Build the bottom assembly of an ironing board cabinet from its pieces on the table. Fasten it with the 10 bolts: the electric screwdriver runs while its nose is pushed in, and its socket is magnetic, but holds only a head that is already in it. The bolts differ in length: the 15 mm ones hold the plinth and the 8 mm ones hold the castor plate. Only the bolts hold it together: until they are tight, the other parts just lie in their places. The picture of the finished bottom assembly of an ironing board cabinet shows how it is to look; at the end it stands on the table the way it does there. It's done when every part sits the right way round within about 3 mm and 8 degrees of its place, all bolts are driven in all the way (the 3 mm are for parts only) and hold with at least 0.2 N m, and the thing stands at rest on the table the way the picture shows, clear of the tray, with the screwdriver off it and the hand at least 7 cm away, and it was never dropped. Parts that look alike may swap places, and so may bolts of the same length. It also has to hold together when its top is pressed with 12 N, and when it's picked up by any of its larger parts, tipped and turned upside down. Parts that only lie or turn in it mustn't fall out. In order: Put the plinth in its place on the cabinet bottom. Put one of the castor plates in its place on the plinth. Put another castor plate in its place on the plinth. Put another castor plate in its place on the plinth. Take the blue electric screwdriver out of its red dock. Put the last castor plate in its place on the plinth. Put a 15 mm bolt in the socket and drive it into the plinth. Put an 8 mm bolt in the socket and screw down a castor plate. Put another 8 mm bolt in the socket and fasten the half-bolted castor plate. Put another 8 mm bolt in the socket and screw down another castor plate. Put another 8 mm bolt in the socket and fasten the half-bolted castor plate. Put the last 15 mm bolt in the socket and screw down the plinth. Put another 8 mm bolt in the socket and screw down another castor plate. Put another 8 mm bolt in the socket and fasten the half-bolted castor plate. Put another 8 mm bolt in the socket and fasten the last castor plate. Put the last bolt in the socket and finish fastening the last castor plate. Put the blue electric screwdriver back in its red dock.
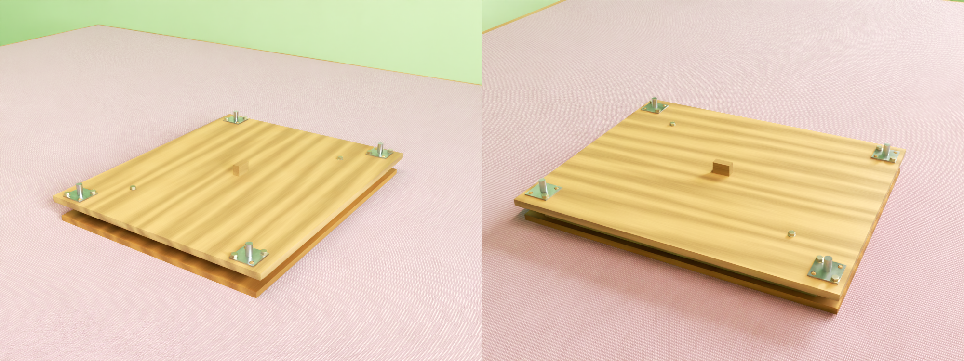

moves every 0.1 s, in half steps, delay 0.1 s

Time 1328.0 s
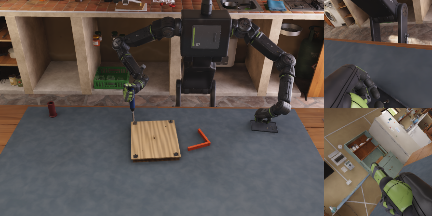C534 R469734617532505405407484468000t565595580i522544568m505542571r489540572l471544571e442712730 L653793642511598519577504437000t518464606i518443608m507456574r491460566l479461559e681714678

hold
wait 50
Le495514508
Le492526514
Le492528514
L501500502e491528512
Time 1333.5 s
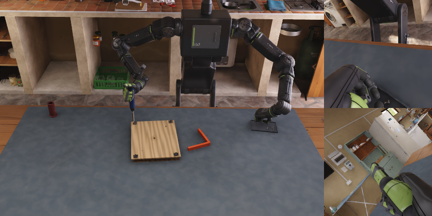C534 R469734617532505405407484468000t565595580i522544568m505542571r489540572l471544571e442712730 L653793642510598519577504437000t518464606i518442608m507456574r491460566l479461559e680718680

Le488528512
Le487526510
hold
hold
hold
